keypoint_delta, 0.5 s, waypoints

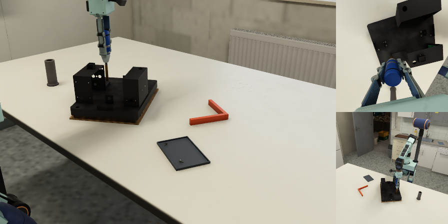R -228 333 1269, 0 100 0, -18 0 -98, 36. Base. Camera 514, 0 42 91, 100 0 0

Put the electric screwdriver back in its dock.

R500494500494500466506500534 B500500500
